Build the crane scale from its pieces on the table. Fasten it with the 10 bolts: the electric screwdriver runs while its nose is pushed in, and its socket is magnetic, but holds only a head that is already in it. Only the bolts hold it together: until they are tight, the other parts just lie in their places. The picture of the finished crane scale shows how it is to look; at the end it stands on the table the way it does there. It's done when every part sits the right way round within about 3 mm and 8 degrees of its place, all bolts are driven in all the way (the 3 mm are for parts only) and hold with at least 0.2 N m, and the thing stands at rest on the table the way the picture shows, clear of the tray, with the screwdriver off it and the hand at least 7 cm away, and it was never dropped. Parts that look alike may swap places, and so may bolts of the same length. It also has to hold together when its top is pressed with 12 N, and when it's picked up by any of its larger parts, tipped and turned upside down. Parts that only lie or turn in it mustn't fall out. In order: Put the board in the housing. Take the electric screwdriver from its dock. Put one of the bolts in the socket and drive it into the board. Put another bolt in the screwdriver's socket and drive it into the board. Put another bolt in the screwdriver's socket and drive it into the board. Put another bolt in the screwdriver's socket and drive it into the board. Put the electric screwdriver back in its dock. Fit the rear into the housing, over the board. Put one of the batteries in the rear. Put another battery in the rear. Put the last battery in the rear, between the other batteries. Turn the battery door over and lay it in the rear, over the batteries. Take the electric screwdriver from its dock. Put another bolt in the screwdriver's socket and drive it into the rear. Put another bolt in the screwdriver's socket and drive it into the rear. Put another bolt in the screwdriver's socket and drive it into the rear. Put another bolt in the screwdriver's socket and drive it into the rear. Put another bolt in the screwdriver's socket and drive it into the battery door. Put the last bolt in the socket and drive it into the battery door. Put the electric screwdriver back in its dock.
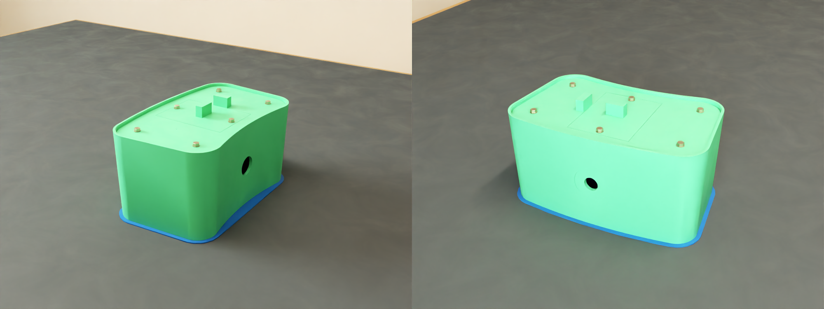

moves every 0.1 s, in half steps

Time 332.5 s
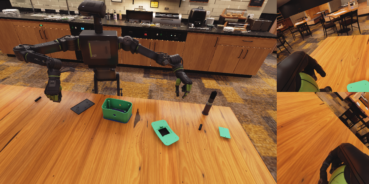C536 R388639420500600500507500400000t516542607i519550608m506544567r490542559l478540554e318589481 L566619414488591460441526576012t515472624i515434625m506457574r490460566l478461560e555611523

L444578469521512489500
L449586472519510491500
L451588473519510491500
L451588473519510488500
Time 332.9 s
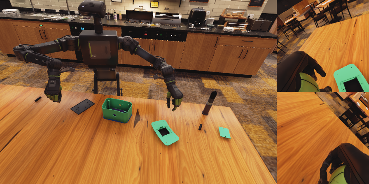C536 R388639420500600500507500400000t516542607i519550608m506544567r490542559l478540554e318589481 L554638407493597476449517585012t515472624i515434625m506457574r490460566l478461560e549617513

L454588472519510488500
L459586476519510491500
L471576483518510490500
L485562491515508490500
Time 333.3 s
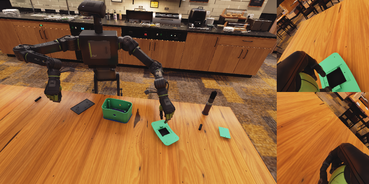C536 R388639420500600500507500400000t516542607i519550608m506544567r490542559l478540554e318589481 L546658402500600491457508590012t515472624i515434625m506457574r490460566l478461560e541622505

L495534497509506496500
L497508501503502499500
L499498502
hold
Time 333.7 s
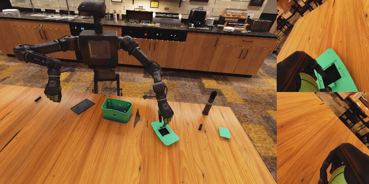C536 R388639420500600500507500400000t516542607i519550608m506544567r490542559l478540554e317589481 L545663402502600496460505591012t515472624i515434625m506457574r490460566l478461560e539623503

hold
R499498502 L499496502
hold
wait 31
L499504502
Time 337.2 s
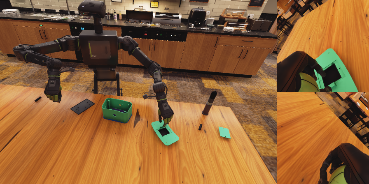C536 R388639420500600500507500400000t516542607i519550608m506544567r490542559l478540554e317589481 L545663402502600495460505591012t515472624i515434625m506457574r490460566l478461560e539623503

L497518505
L496528507
L497532505
L499526502
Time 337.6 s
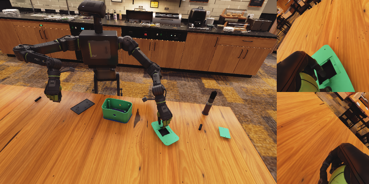C536 R388639420500600500507500400000t516542607i519550608m506544567r490542559l478540554e317589481 L545669402502600496460505591012t515472624i515434625m506457574r490460566l478461560e538625504

hold
hold
hold
hold
Lt500495500i500503500
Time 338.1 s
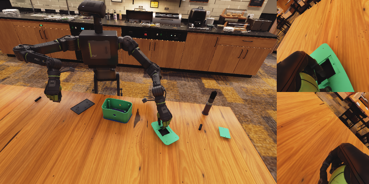C536 R388639420500600500507500400000t516542607i519550608m506544567r490542559l478540554e317589481 L545670402502600496460505591012t515472624i515434625m506457574r490460566l478461560e538625504

hold
Lt500495500i500504500
Lt500496500i500504500
Lt500496500i500504500
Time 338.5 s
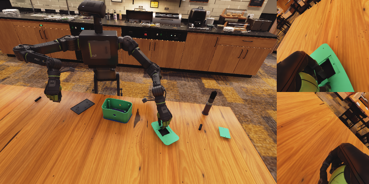C536 R388639420500600500507500400000t516542607i519550608m506544567r490542559l478540554e317589481 L545670402502600496460505591006t515468624i516437625m506457574r490460566l478461560e538625504

Lt500496500i500504500
Lt500496500i500504500
Lt500496500i500504500
Lt500495500i501504500
